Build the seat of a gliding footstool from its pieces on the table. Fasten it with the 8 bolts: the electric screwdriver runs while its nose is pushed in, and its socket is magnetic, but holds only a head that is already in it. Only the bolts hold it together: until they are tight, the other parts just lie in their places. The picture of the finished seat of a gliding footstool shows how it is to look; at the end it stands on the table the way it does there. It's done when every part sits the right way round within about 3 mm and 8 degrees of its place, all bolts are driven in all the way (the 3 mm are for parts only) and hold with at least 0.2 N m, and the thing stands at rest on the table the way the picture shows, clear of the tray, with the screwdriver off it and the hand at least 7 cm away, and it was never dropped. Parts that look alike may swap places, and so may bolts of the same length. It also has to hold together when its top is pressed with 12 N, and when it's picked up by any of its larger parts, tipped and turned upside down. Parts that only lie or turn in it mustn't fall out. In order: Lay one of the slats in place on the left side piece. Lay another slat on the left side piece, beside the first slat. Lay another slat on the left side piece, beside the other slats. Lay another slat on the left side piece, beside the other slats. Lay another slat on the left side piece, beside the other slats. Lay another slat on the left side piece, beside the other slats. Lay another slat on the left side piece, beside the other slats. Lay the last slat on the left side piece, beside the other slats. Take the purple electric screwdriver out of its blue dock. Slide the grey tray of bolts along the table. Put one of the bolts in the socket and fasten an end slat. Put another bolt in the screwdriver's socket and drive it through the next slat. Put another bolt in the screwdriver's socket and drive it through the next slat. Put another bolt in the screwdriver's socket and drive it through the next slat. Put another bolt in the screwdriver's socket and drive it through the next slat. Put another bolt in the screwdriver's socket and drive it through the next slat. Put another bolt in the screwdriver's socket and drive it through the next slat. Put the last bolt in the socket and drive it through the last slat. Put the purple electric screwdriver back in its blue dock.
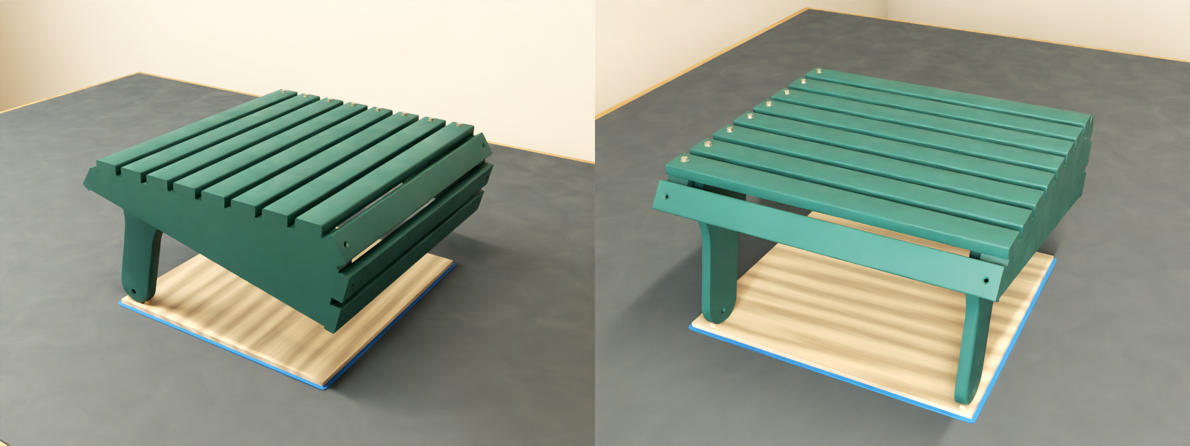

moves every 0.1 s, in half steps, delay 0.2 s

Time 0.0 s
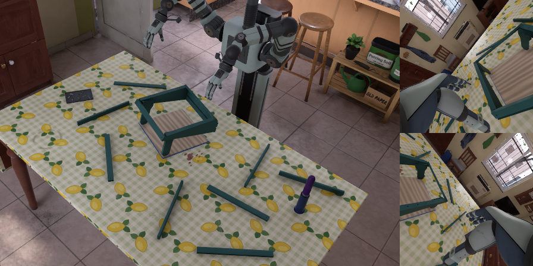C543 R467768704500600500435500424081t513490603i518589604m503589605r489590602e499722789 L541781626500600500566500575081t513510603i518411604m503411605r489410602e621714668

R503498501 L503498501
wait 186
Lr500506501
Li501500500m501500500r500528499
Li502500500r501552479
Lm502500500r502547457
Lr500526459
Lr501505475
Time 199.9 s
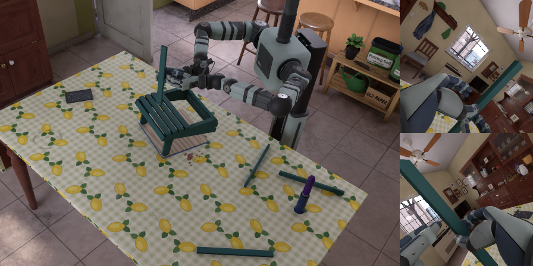C543 R482752605449503414414493550022t513524604i519558605m505559605r492536546e527746705 L492740597413494549549497587027t512480604i520441605m505441606r492466555e601736553

B453488548
R496500502 B464491537
B477495523
B490498510
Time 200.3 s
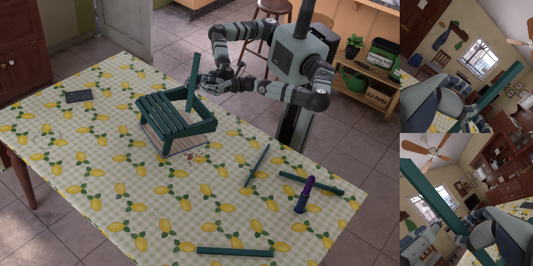C543 R518752594465503406406493535022t513524604i519558605m505559605r492536546e544747700 L529740589406495533533497594027t512480604i520441605m505441606r492466555e640736563

hold
hold
hold
Ri500493499
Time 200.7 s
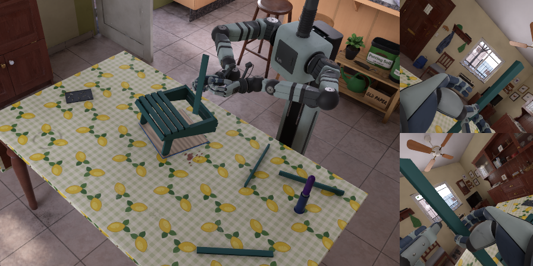C543 R523753593468504405405494532022t513524604i519558605m505559605r492536546e548747699 L534741588405495530530496595027t512480604i520441605m505441606r492466555e650737567

hold
hold
Rm500493497
hold
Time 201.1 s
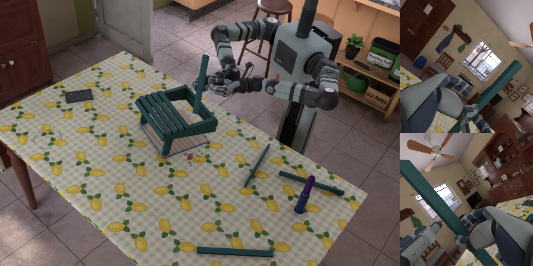C543 R523752593468504405405493532022t513524604i520558605m505559605r492536546e548747700 L534741588405495530530496595027t512480604i520441605m505441606r492466555e650736567

hold
hold
hold
hold
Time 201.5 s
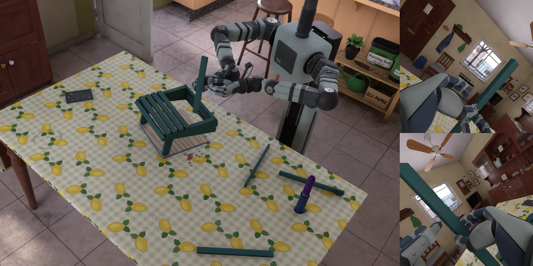C543 R523753593468504405405494532022t513524604i520558605m505559605r492536546e548747700 L534741588405495530530496595027t512480604i520441605m505441606r492466555e650736567

hold
hold
hold
hold
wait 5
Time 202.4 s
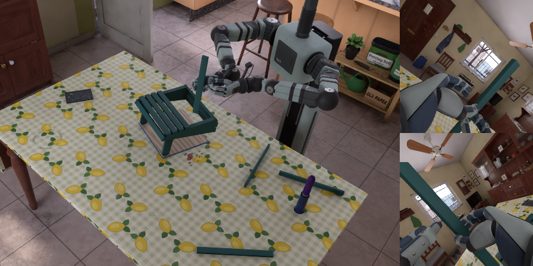C543 R523753593468504405405493532022t513524604i520558605m505558605r492536546e548747700 L534741588405495530530496595027t512480604i520441605m505441606r492466555e650736567

hold
hold
hold
hold
Ri499492498
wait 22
R501500506 L505498502
R495508516504500503500 L520500499
R491518525509498504500 L534502495495504498500
R488524532516496505500 L540508494488510495500
R488526536524494507500 L541514492481516494500
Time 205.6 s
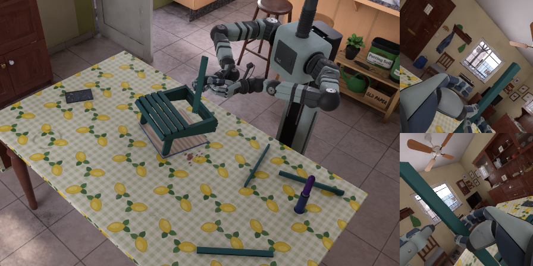C543 R522754594468505405406492532022t513524604i520558605m505558605r492536546e548746701 L536741587405495530531497595027t512480604i520441605m505441606r492466555e652737566

R484528543530492509500 L540518490475520491500
R482530546533492510500m500494498 L537522489472522490500
R479530550535492511500 L538528491471522488500
R478532553536490512500 L540536490471524488500
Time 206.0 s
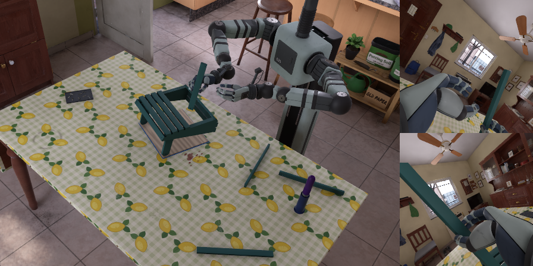C543 R519761602472521406405482525022t513524604i520558605m505558605r492536546e545746709 L545745585409505541542508591027t512480604i520441605m505441606r492466555e663739564

R479534554535490511500 L540540490471524488500
R479536554535492511500 L541546492471524488500
R477536554535492511500 L539550493471524488500
R477536554535492511500 L538554491471524488500t500502500i500499500m500498499
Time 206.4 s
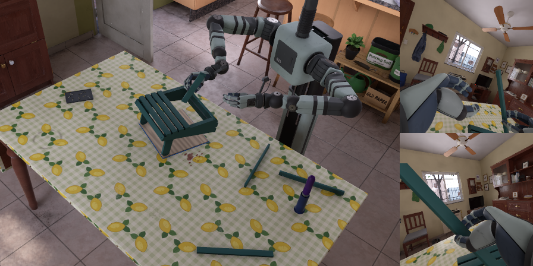C543 R515769612475542413406469512022t513524604i520558605m505559605r492536546e543743719 L553753583418523553557522579027t512480604i520441605m505441606r492466555e674742564

R479536554536492512500 L537556489471522488500
R481536553536492512500 L538560491471524488500m500499500
R480536552535492511500 L541560492471524488500
R481540549535492511500e502496524 L541562492471524488500
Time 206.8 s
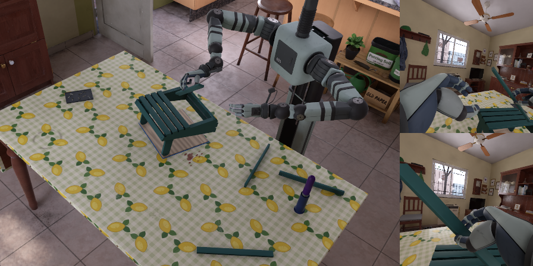C543 R510778623475561425409460497022t513524604i520558605m505559605r492536546e543739728 L561766580430541559571532562029t512481604i520440605m505439605r492466555e682745564

R481542544535492511500 L540562490471522488500
R482542539535490511500 L540562490471524488500
R483536536535492511500 L538564491471524488500
R487538534535492511500 L538568495471524488500
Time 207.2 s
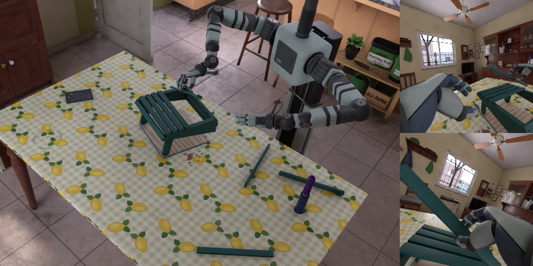C543 R506787633474577441413455481022t513524604i520558605m505559605r492536546e543737733 L570780578444558559583537542030t512482604i520440605m505440605r492466555e687748565

R491538530535492511500 L537572496471522488500
R493538524533492512500 L536570499471522488500
R494540519531492511500 L536570499471524488500
R496544514525494509500 L535570497471524488500
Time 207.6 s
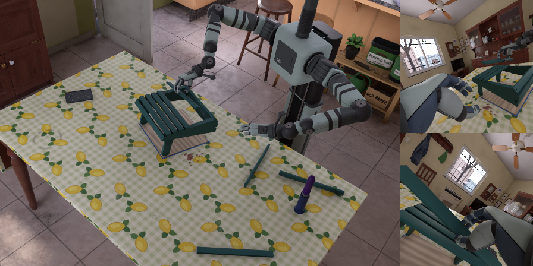C543 R503796640470587460418456464022t513524604i520558605m505559605r492536546e543735733 L578795576459574553591536520030t512482604i520440605m505440605r492466555e688748565

R498548508516498505500e494522480 L534566495471524488500
R502548504 L532564496471524488500e482500496
R502540504e496524488 L530562497469522489500
R500530504 L527560499469522489500e477502494
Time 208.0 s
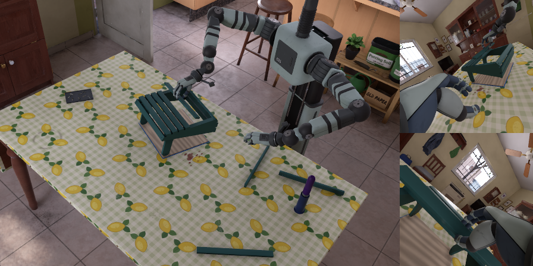C543 R502806642467591474421458454022t513524604i520558605m505559605r492536546e543737730 L586810574474587542595530496030t512482604i520440605m505440605r492466555e686748565

R501512502 L524556498471524488500
R504506503500498500500 L523560501471524488500
L519552501471524488500
L515548503471522488500
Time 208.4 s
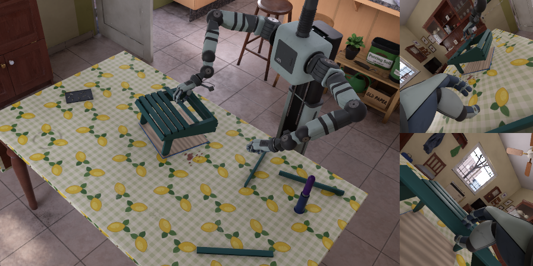C543 R502811642467591473421458455022t513524604i520558605m505559605r492536546e542740728 L591824573487596526595519475030t512482604i520440605m505440605r492466555e682748564

R500498504 L513544502474520489500
L511544503477518492500
L509546504483512493500
L505548504489508497500
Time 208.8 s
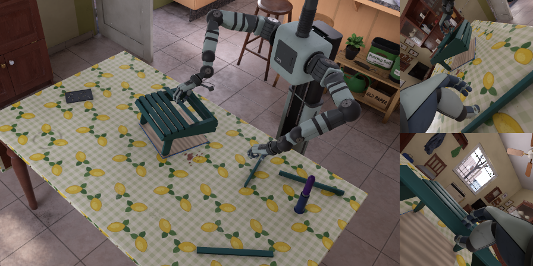C543 R502811642467591473422458454022t513524604i520558605m505559605r492536546e542740728 L595834572497600508590506457030t512482604i520440605m505440605r492466555e675747563

L502542504495504498500
L503532501
L501516502
hold
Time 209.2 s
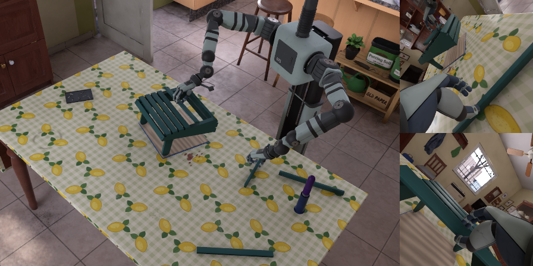C543 R502811642467591473422458454022t513524604i520558605m505559605r492536546e542740728 L595844572500600501588500452030t512482604i520440605m505440605r492466555e669748563

hold
hold
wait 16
R501500502500502500500
R502506504501506502500
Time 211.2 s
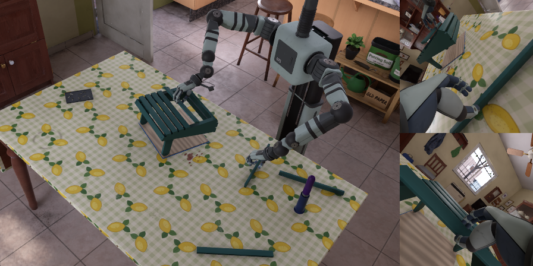C543 R502811642467591473422458454022t513524604i520558605m505559605r492536546e542740728 L595845572500600501588500453030t512482604i520440605m505440605r492466555e668749563

R500512504501506502500
R499512503
R499510503
R501506502
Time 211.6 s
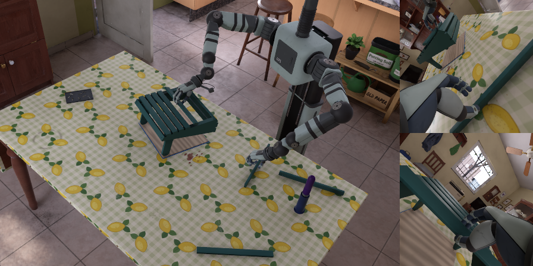C543 R502813643466591475421458456022t513524604i520558605m505559605r492536546e542741727 L595845572500600501588500453030t512482604i520440605m505440605r492466555e668749563

R501504502
R498500501
R496500500
R496500500
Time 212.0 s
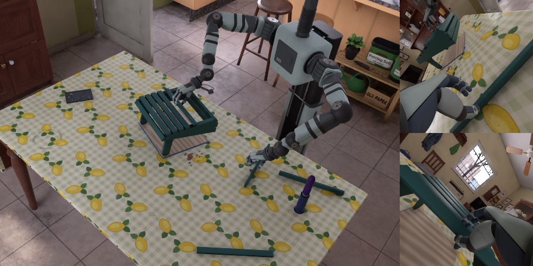C543 R501814642466591475421458456022t513524604i520558605m505559605r492536546e542742726 L595845572500600501588500453030t512482604i520440605m505440605r492466555e668749563

R495500498
R495498498
R496498500
hold
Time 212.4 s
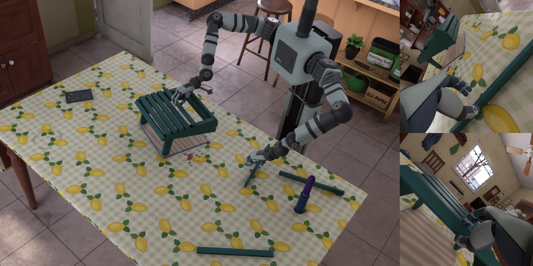C543 R500815642466591475421458456022t513524604i520558605m505559605r492536546e542742725 L595845572500600501588500453030t512482604i520440605m505440605r492466555e668749563

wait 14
Rt501509498i499495499m500496499
R498500501t500502500i500499500m500499500
Rt500499500i500501500m500501500
R499500503
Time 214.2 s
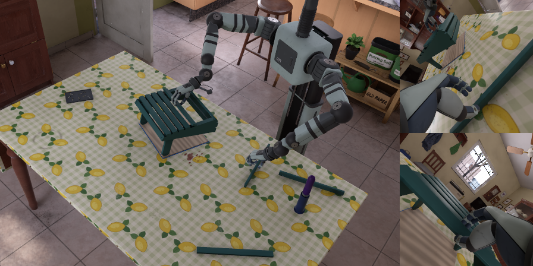C543 R500815642466591475421458456022t513524604i520558605m505558605r492536546e542742725 L595845572500600501588500453030t512482604i520440605m505440605r492466555e667749563

Rt500501500
hold
R502498504t500499500i500501500m500501500
R503496505
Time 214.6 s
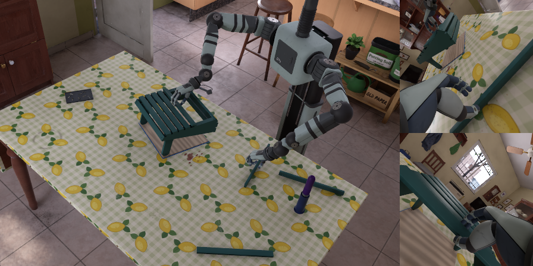C543 R500815642466591475421458456025t513522604i520559605m505560605r492536546e542742725 L595845572500600501588500453030t512482604i520440605m505440605r492466555e667749563

R505494504i500501500m500501500
R505492504t500499500r500499501
R505490504t500498500r500499504
R506484506r500499504
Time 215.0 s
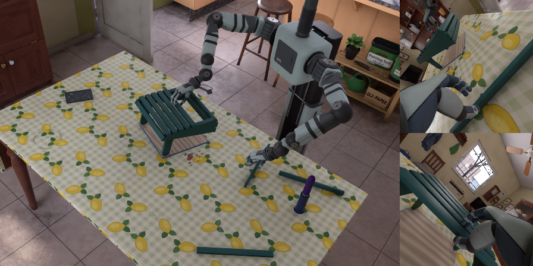C543 R500814642466591475421458456027t513521604i520560605m505561605r492536546e542742725 L595845572500600501588500453030t512482604i520440605m505440605r492466555e668749563

R506478506t500498500r500499505
R505472504r500499505
R504470503e501494506
R501470502r500499503
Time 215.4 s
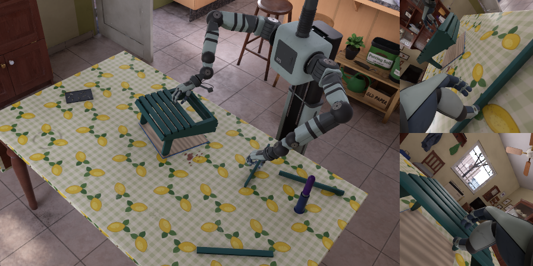C543 R501811643466591475421458456029t513519604i520560605m505561605r492535551e542740727 L595845572500600501588500453030t512482604i520440605m505440605r492466555e668749563

R499474503
R501482502
hold
hold
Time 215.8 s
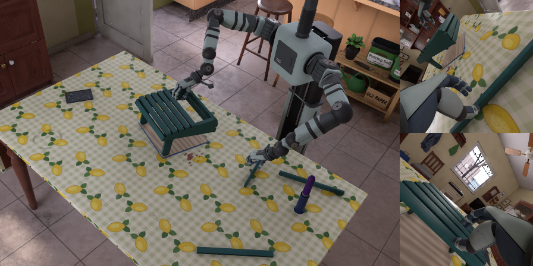C543 R501806643466591475421458456030t513519604i520560605m505561605r492534555e543738728 L595845572500600501588500453030t512482604i520440605m505440605r492466555e668750563

hold
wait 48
L504502503
L504512503498500501500
L505522502
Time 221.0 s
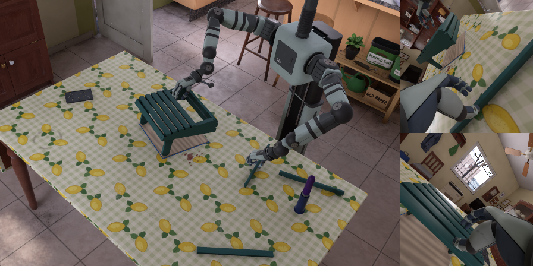C543 R501805642466591475421458456030t513519604i520560605m505561605r492533555e543737728 L595845572500600501588500453030t512482604i520440605m505440605r492466555e668750563

L504526503
L504524503
L501520502
L503516501
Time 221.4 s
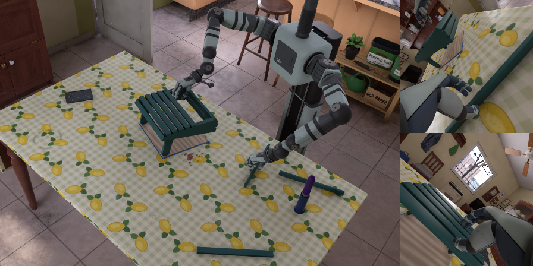C543 R501805642466591475421458456030t513519604i520560605m505561605r492533555e543737728 L596849572500600501588500453030t512482604i520440605m505440605r492466555e667751563

L501510502t501495499i500502499m500503499
L501506502t501487498i500506499m500506498r500500498
Lt502481495i499509498m500509497
Lt502482495i499509498m500509497r500500498
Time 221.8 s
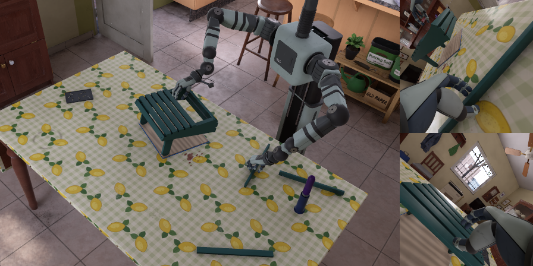C543 R501805642466591475421458456030t513519604i520560605m505561605r492533555e543737728 L596853572500600501588500453028t512481604i520440605m505440605r492466555e665753563

Lt499507502i500497501m500498502r500500502
Lt499509503i501497501m500497502
Lt500501501i500500501m500500501r500500501
Lt501488497i499507499m500507498r500500497
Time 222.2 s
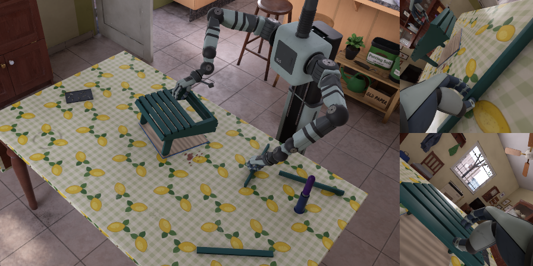C543 R501805642466591475421458456030t513519604i520560605m505561605r492533555e543737728 L596854572500600500588500453008t513468602i519447604m505447603r492466553e665754563

Lt502482494i499510498m500509497r500500497
Lt502485494i499508497m500508497
Li499508498m500508497r500500498
Lt501487495r500500498
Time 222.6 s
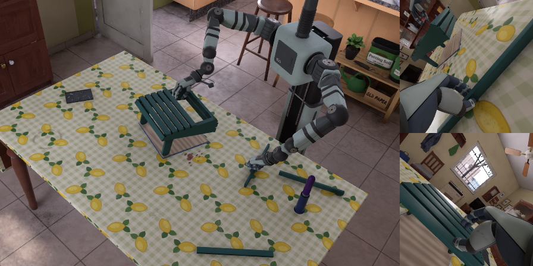C543 R501805642466591475421458456030t513519604i520560605m505561605r492533555e543737728 L596854572500600500588500453006t513467602i519448604m505448604r492466553e665754563

Li499508498r500500498
Lt501486495i499509497m499509497r500500498
Lt502485494r500500498
Lr500499498
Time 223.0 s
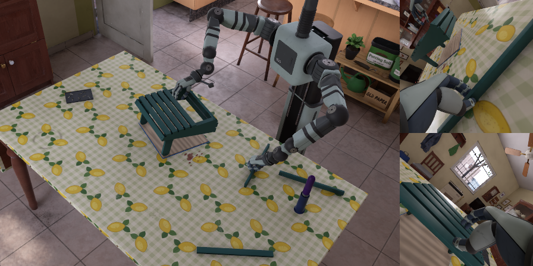C543 R501805642466591475421458456030t513519604i520560605m505561605r492533555e543737728 L596854572500600500588500453006t513467602i519449605m506449604r492466551e665754563

hold
Lr500499499
Lr500499499
hold
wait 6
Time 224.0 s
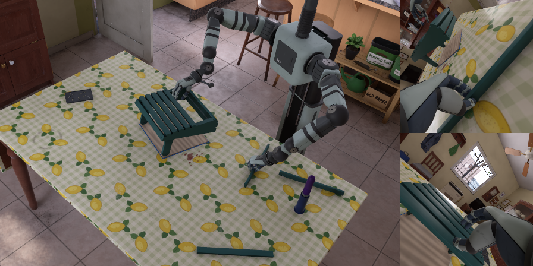C543 R501805643466591475421458456030t513519604i520560605m505561605r492533555e543737728 L596854572500600500588500453005t513468603i519449605m505450604r492464547e665754563

hold
Lm500509496
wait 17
Rt500497500i500503500m500503500 L501494502
Rt500495500i500504500m500504500 L501480502
Rt500497500i500502500m500502500 L501462502t501485494i500508497
Rt500495500i500504500m500504500 L501444502
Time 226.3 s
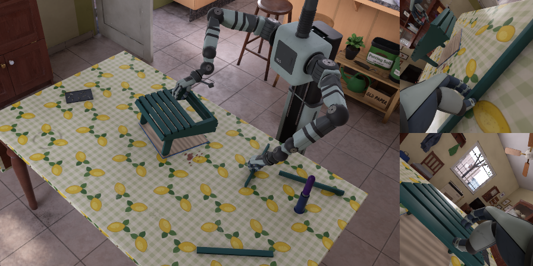C543 R501805642466591475421458456032t513517604i520562605m505562605r492533555e543737728 L596853572500600501588500453005t513468603i519450605m506450604r492464547e665754563

Rt500498500i500502500m500502500 L497430506503498501500
Rt500495500i500505500m500505500 L486424512513492500500i499507498
R502494504t500495500i500505500m500505500 L476422515522484499500
R501478502 L466422516528480501500
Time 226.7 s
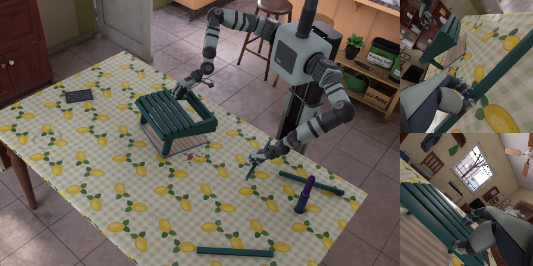C543 R501805642466591475421458456040t513513604i520566605m506566605r492533555e543737728 L596841573499600502589502454005t513468603i520450605m506450604r492464547e670748563

R501460502501500502500 L458422518530478500500
R504442503501496506500 L452422521530476500500
R506432503502492512500 L448420521528476501500
R510436501504486520500 L446416522525476500500t502485494
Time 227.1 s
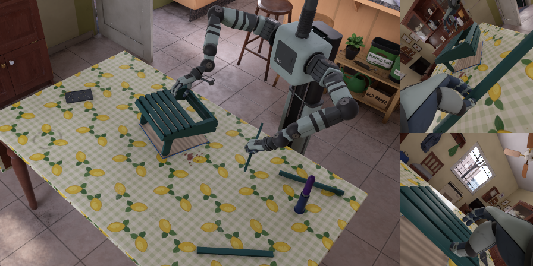C543 R501800642465590475421457456049t513508604i520570605m506571605r492533555e543735729 L588825576498598522594509468005t513468603i520450605m506450604r492464547e672745563

R512444501506482528500 L443414521523476501500e485490501
R513450500507480530500 L442414522523476501500i498507497
R518448499505480531500 L441416521523476501500m499508497
R521446498505480531500 L440416519521474500500
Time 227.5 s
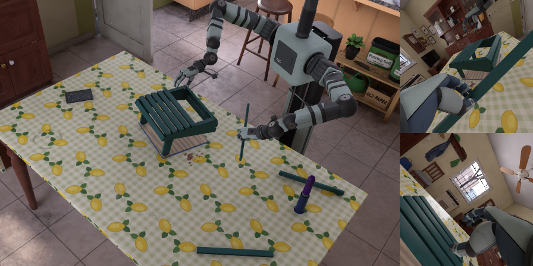C543 R502787642453585474434447446050t513508604i520570605m506571605r492533555e545728732 L576808581492592538598514488005t514468603i520450605m506450604r492464547e670742564

R523448497505480531500 L441418521521474500500
R527446495504480532500 L441418521522474502500t501485494
R530446493504480532500e507484517 L440418519522474502500
R533444489504480532500 L439416517521472500500
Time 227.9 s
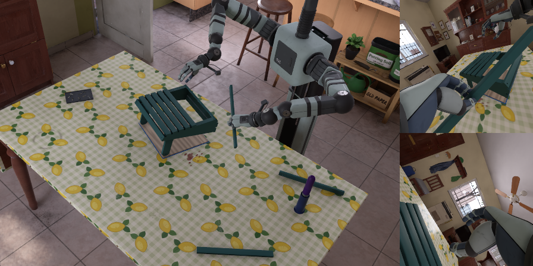C543 R506776641440574469456437436050t513508604i520570605m506571605r492533555e548723737 L563791585484585550599514508005t514468603i519449605m505450604r492464547e665737564

R534444486504478532500 L439416517519470501500e462480509
R539444484503478530500 L441418516520470503500
R543442483503478530500 L444420514520468503500
R544440481501480531500 L446420513520468503500
